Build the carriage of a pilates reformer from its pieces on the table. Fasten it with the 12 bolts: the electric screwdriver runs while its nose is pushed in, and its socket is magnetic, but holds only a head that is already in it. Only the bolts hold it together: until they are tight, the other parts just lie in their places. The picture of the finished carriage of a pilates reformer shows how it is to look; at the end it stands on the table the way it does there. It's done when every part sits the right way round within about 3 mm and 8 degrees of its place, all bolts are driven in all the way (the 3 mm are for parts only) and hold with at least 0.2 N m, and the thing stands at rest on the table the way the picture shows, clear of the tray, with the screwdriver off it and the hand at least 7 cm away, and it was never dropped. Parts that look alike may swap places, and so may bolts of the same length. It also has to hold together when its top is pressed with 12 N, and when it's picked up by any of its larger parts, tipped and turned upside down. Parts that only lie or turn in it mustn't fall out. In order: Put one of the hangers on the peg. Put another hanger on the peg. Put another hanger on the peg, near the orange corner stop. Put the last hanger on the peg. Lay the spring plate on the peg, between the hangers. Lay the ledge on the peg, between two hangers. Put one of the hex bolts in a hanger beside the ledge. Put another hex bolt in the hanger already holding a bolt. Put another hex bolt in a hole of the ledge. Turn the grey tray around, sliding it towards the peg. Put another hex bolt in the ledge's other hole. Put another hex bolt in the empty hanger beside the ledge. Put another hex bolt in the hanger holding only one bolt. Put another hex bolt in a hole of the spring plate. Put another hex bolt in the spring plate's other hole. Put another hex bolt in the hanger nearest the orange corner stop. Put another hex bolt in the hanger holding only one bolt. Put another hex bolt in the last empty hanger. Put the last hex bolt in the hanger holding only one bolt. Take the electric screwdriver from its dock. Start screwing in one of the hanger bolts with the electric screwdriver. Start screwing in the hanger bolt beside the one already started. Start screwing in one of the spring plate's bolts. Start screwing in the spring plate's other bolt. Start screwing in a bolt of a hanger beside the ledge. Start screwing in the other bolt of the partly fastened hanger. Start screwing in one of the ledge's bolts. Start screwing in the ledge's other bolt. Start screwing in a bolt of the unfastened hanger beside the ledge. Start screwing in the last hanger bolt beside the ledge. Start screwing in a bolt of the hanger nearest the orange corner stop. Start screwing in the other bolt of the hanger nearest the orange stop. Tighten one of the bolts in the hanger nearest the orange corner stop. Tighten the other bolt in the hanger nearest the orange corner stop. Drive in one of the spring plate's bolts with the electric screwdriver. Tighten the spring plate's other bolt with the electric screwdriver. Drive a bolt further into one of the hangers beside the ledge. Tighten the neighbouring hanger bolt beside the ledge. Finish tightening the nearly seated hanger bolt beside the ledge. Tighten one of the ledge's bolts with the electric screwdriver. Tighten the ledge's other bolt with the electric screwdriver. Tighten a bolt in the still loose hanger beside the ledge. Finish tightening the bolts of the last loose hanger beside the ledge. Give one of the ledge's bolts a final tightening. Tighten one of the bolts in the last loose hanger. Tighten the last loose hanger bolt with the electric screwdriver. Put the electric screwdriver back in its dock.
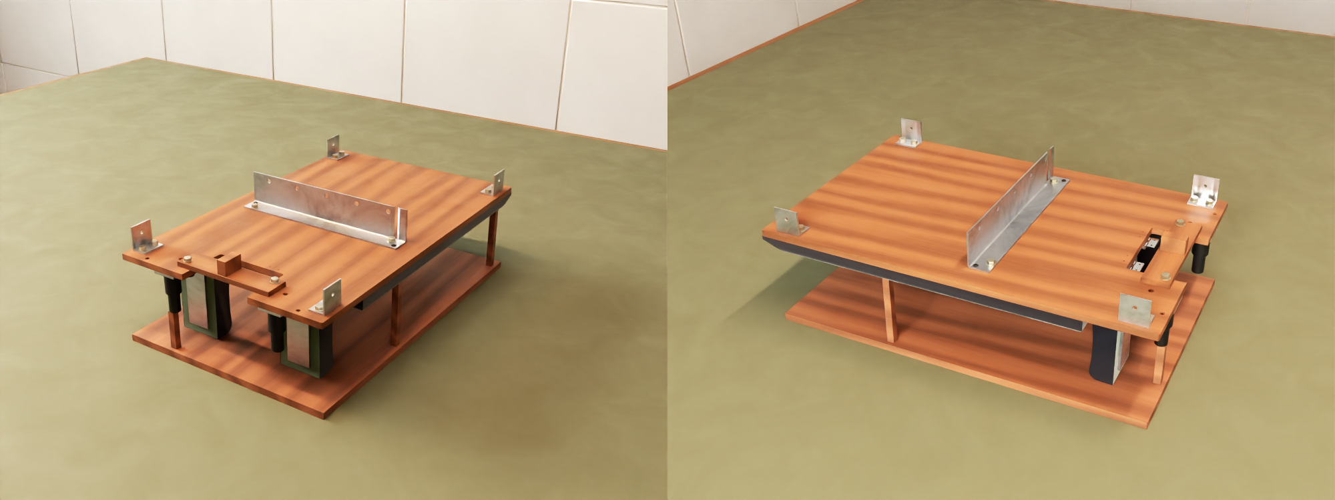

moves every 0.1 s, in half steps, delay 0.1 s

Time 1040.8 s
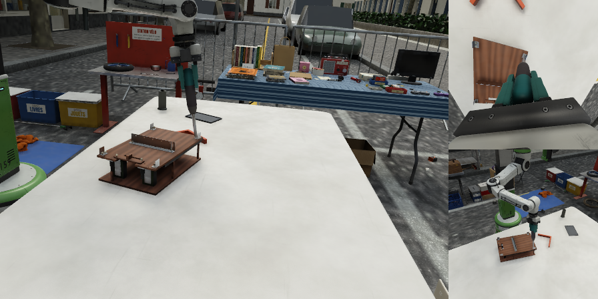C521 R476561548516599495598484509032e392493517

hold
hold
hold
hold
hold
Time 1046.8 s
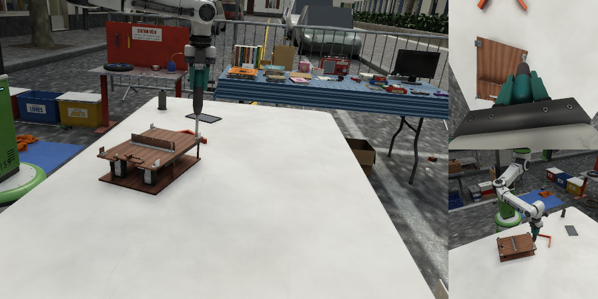C521 R483561546500600500600500509032e405492522

hold
hold
R500498500
R500500500
hold
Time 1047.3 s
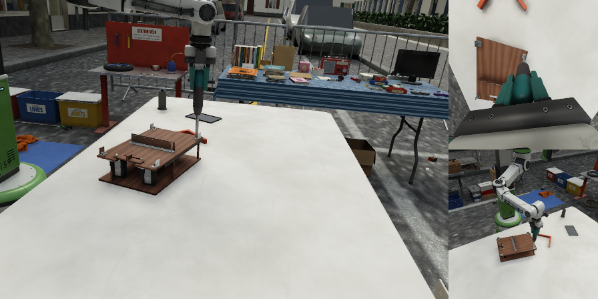C521 R484561546500600500600500509032e405492522

hold
hold
hold
hold
hold
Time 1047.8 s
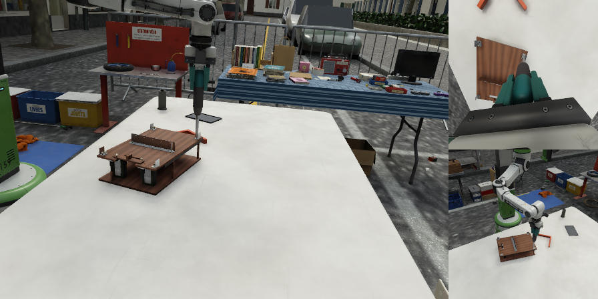C521 R484561546500600500600500509032e405492523

hold
hold
R502500502
hold
R501500504
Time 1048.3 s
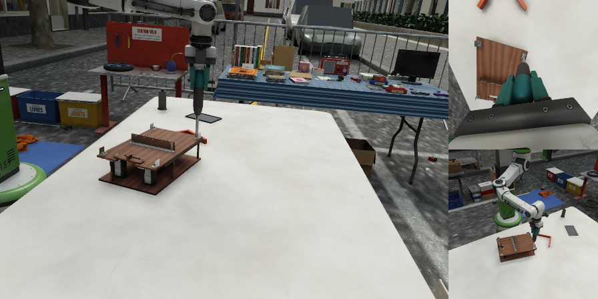C521 R484561546500600500600500509032e405492523

R500500502
R498500500
R498500498
hold
R500500498
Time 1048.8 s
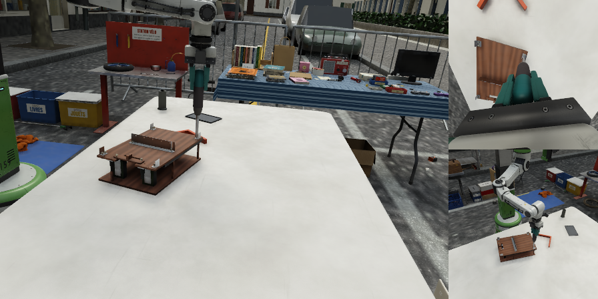C521 R484561546500600500600500509032e405492523

R502500498
hold
R504500501
hold
hold
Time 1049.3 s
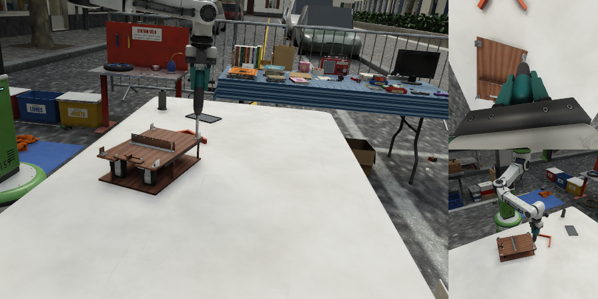C521 R484561546499600500600501509032e406492523

hold
hold
hold
hold
hold
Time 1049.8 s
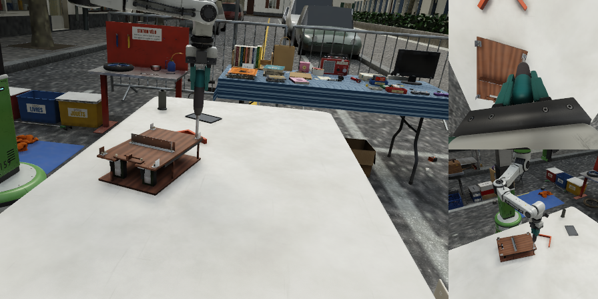C521 R484561546499600500600501509032e406492523

hold
hold
hold
R500500502
R497500504
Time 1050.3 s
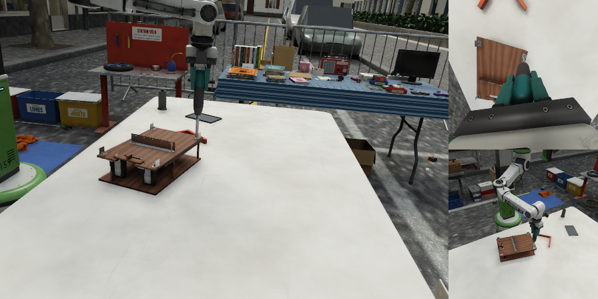C521 R484561546499600500600501509032e406492523

R495500503
hold
hold
hold
hold
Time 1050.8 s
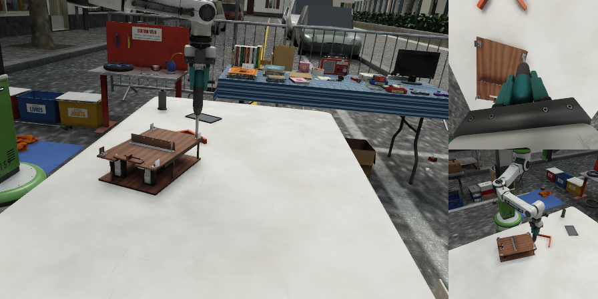C521 R483561546500600500600500508032e405492522

hold
hold
R500500500
R502502500
R502504500
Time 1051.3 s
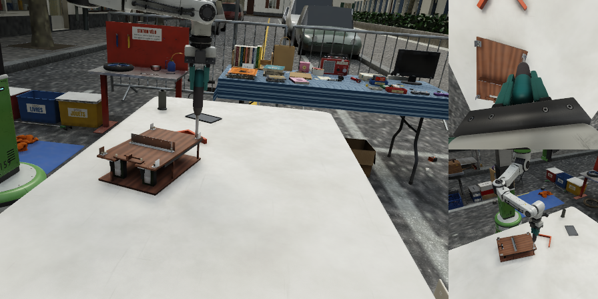C521 R484561546500600500600500509032e405492523

R500510500
R500510500
R500508500
hold
hold
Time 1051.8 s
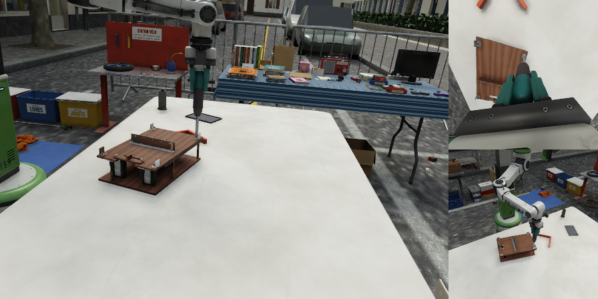C521 R484562546500600500600500509032e406492523

R500502500
R500496500
R498494500
R498498500
R500502500
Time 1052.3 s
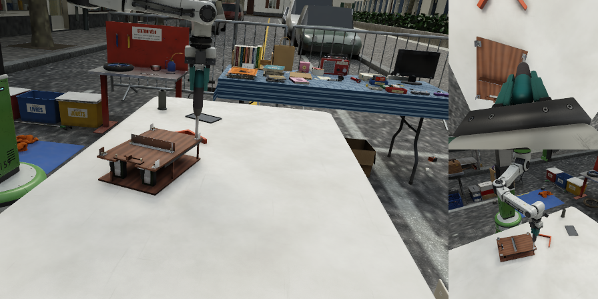C521 R483562546500600500600500509032e405492523

R500510500
R500512500
hold
hold
hold
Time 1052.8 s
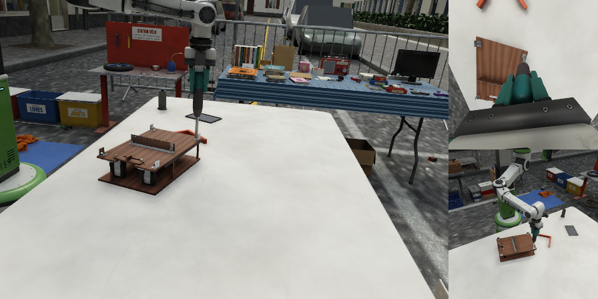C521 R483563546500600500600500509032e405493523

R500500502
R500494502
R502494502
hold
R502502502
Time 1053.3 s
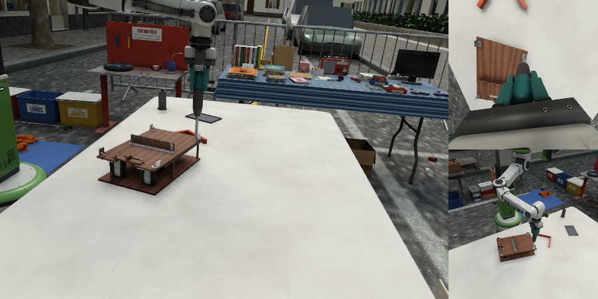C521 R483562546500600500600500508032e405492523

R500508500
R500510500
hold
hold
hold
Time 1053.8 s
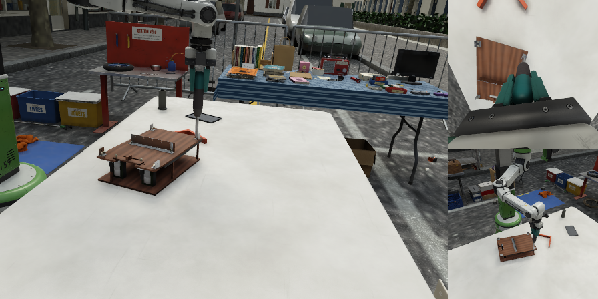C521 R484563546499600500600501509032e406493523

R500500500
R502494500
R502492500
hold
hold
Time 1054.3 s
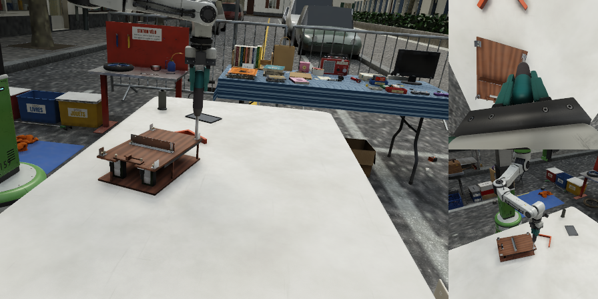C521 R484562546499600500600501509032e406492523

hold
hold
hold
hold
hold
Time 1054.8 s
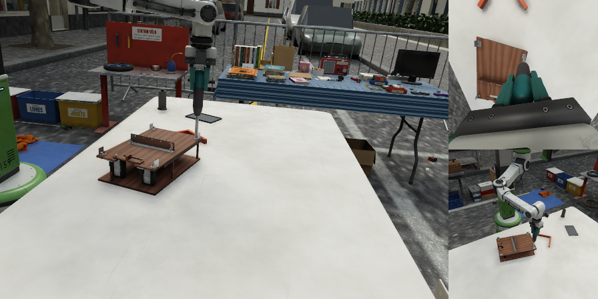C521 R484562546499600500600501509032e406492523

hold
hold
hold
hold
hold
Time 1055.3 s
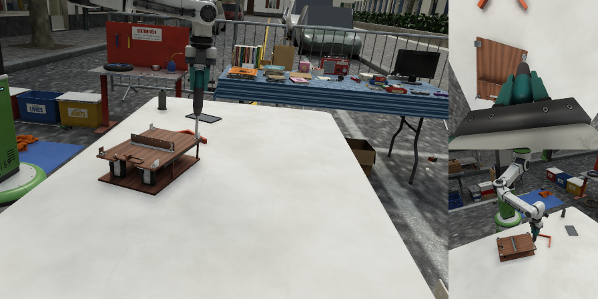C521 R484562546499600500600501509032e406492523

hold
hold
hold
hold
hold
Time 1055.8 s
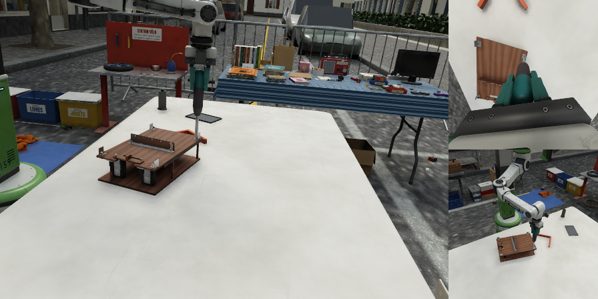C521 R484562546499600500600501509032e406492523

hold
hold
hold
hold
hold
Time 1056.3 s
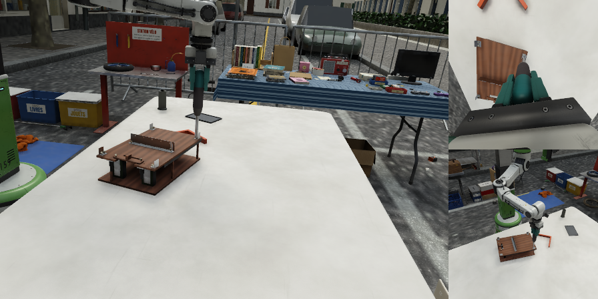C521 R484562546499600500600501509032e406492523

hold
hold
hold
hold
hold
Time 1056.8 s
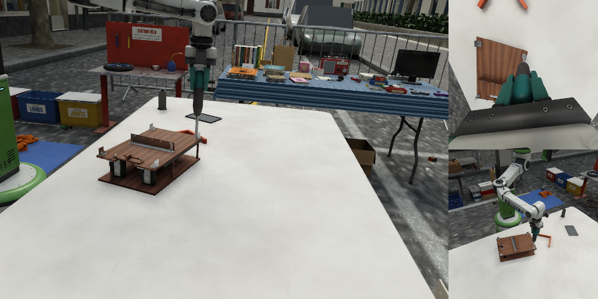C521 R484562546499600500600501509032e406492523

hold
hold
hold
hold
hold
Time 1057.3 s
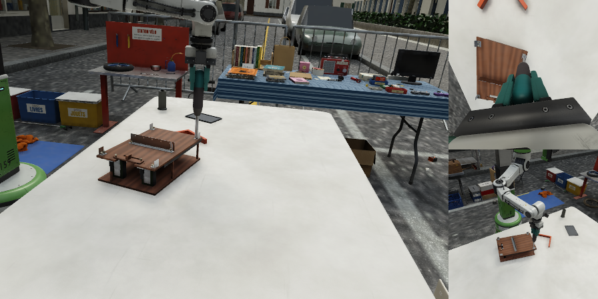C521 R484562546499600500600501509032e406492523

hold
hold
hold
hold
hold
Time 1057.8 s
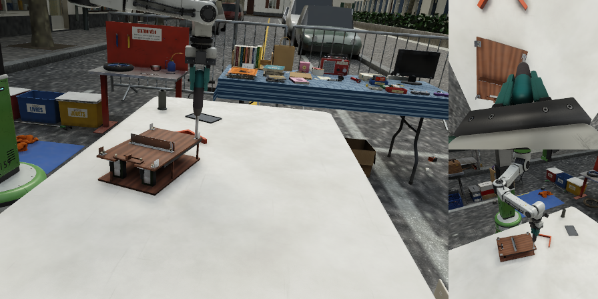C521 R484562546499600500600501509032e406492523

hold
hold
hold
hold
hold
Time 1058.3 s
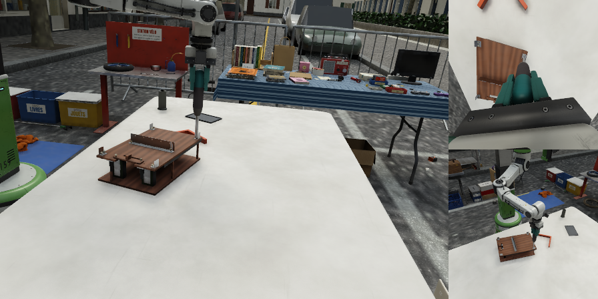C521 R484562546499600500600501509032e406492523

hold
hold
hold
hold
hold
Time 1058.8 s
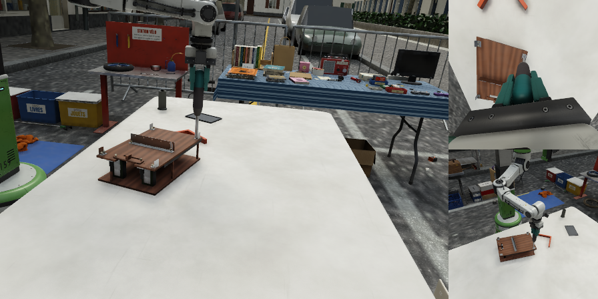C521 R484562546499600500600501509032e406492523

hold
hold
hold
hold
hold
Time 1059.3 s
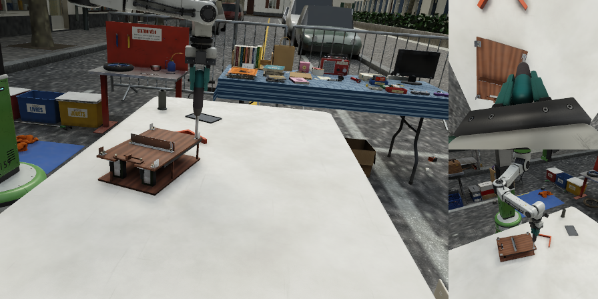C521 R484562546499600500600501509032e406492523

hold
hold
hold
hold
hold
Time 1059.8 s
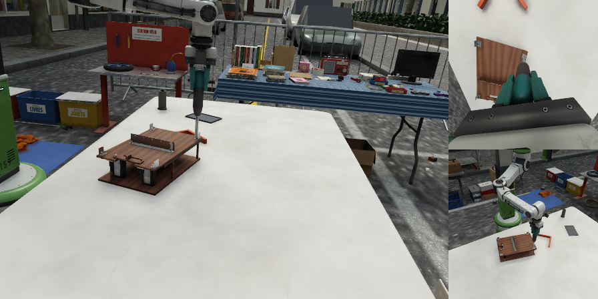C521 R484562546499600500600501509032e406492523

R502494500
R500488500
R500476502
R498464502
R494460501500502500500
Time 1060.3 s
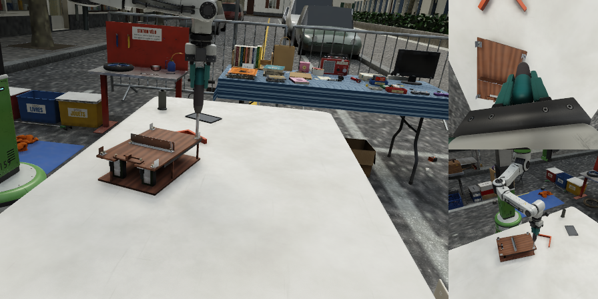C521 R484559546500600500600500509032e405491522

R490458500500508500500
R483464495500518500500
R471476489500532500500
R458490483500546500500
R451498479500556500500
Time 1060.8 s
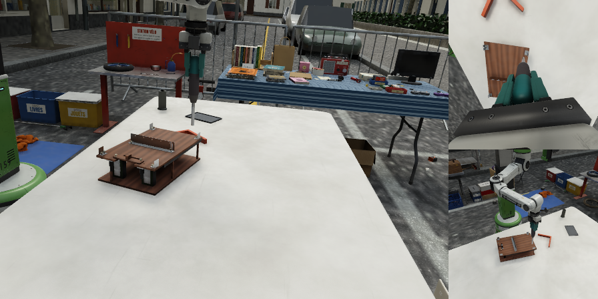C521 R479551545500600500600500490032e401486520

R449502477500562500500e449514481
R447502479500562500500
R445502478500562500500
R445500478500564502500
R445502476502564502500
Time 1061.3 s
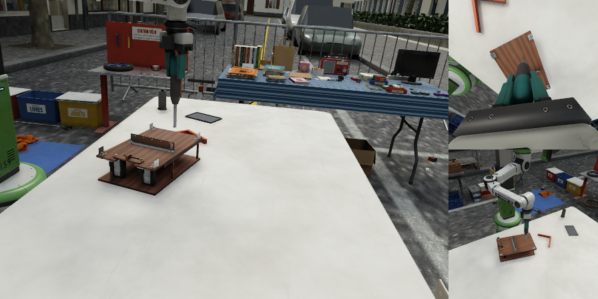C521 R464552538501600500578499437032e387489515

R447502477502564500500
R445500478500564500500
R445498478500564500500
R445492478500564500500e442508496
R445486478500562500500
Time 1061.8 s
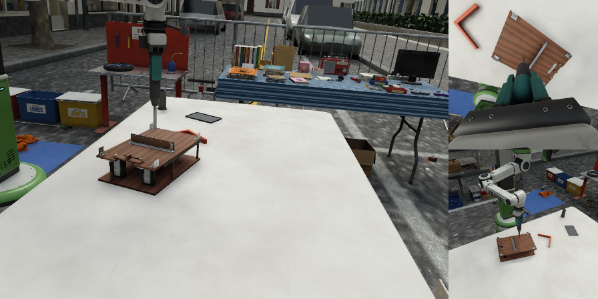C521 R450552532500600500528500404032e371490512

R447482479500562500500
R447488477500562502500
R451502477500558502500
R456514482500550500500
R468516488500538500500
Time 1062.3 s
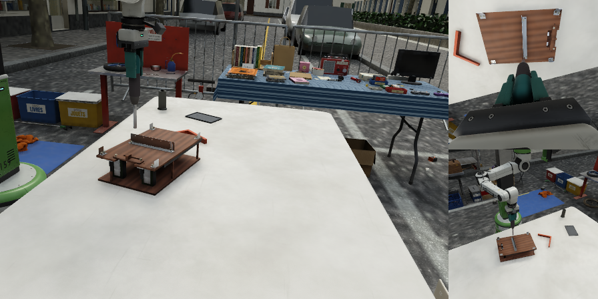C521 R436551527500600500472500404032e356491512

R481512493500524500500e481518507
hold
R498500500500502500500
hold
hold
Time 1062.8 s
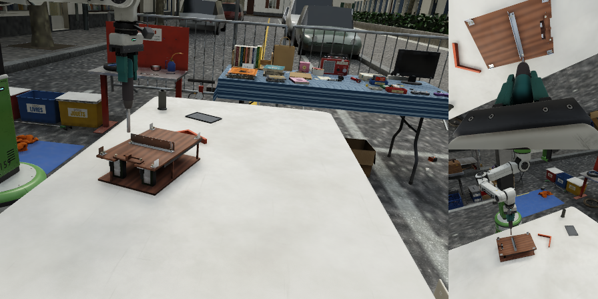C521 R432554525500600500458500409032e350495514

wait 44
R502496498
R507498495
R509502493
R507510497
R502514500
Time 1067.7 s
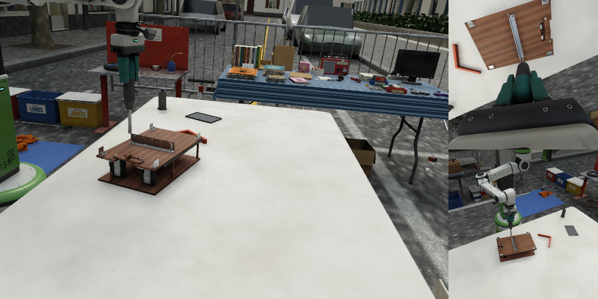C521 R433554524500600500458500409032e351495513

R500516502
R500516500
R500516500
R500512500
R498506500
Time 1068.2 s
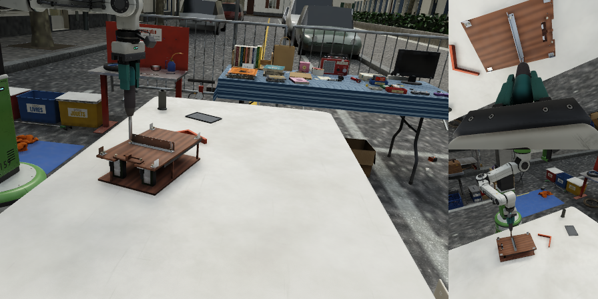C521 R434559524500600500458500409032e352497514

R498502500
R500502500
hold
hold
R502500500
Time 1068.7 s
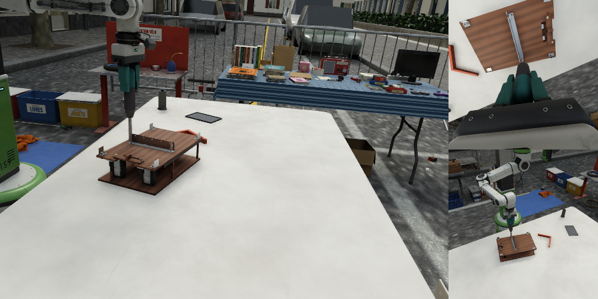C521 R433560524500600500458500409032e352498514

hold
hold
hold
hold
hold
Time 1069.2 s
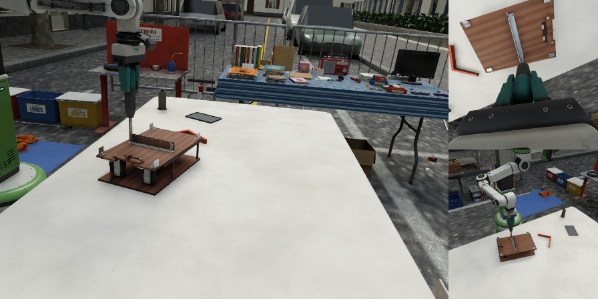C521 R434561524500600500458500409032e352498514

hold
R500500500500488500500
R500500500500454500500
R502500500500422500500
R500500502500410500500
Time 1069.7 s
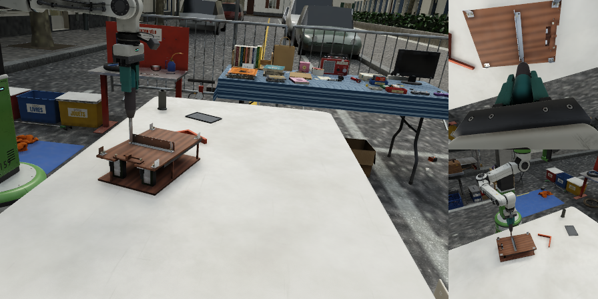C521 R434561524500600500480500402032e352497514

R500500502500432500500
R498500502500500502500e500506502
R496498499500562502500
R496498499500590500500
R496496497500582500500
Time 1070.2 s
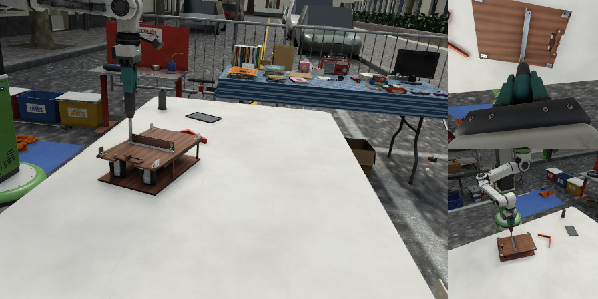C521 R434561524500600500495500400032e352496514

R498494498500546500500
R500492498500526502500
R502492500500548500500
R502496500500566500500
R500500502500544500500
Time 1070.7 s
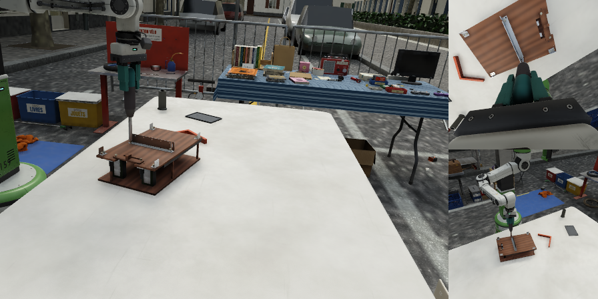C521 R434560524500600500439500421032e352498514

R500502502500502500500
R500502502500454500500e500498498
R500498500500434500500
R500494500500456500500
R500492498500496500500
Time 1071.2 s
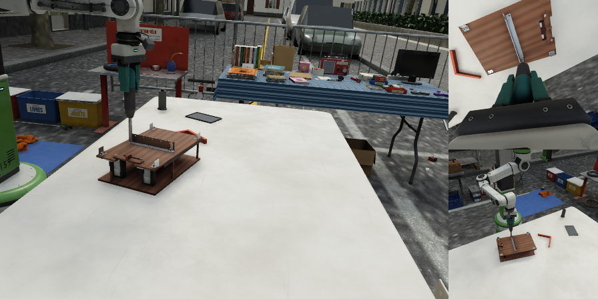C521 R434561524500600500456500410032e352498514

R500494498500544500500
R500498500500568500500
R498502500500546500500
R500502500500502500500
R502500502500454500500
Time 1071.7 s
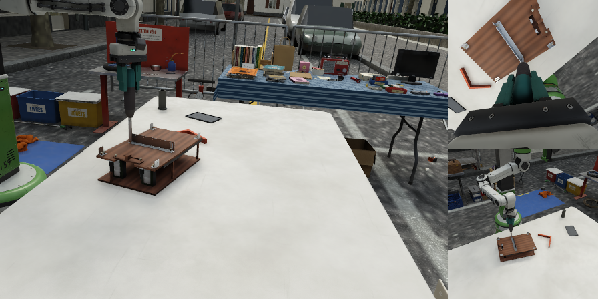C521 R434561524500600500430500429032e352499514

R502498502500434500500
R500498502500456498500
R500498500
R500498500500498500500
R502498500
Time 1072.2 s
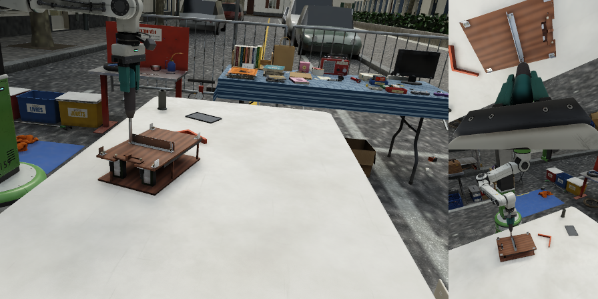C521 R434561524500600500458500409032e352497514

hold
hold
hold
hold
R500498502500476498500e498504502
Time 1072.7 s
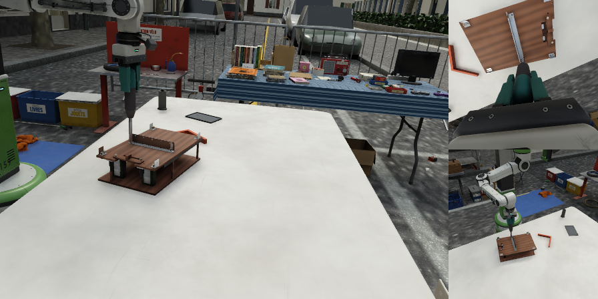C521 R434561524499600500458500409032e352497514

R500500502500438498500
R500500502500414500500
R498500502502408500500
R498500500502456500500
R498500498502532500500
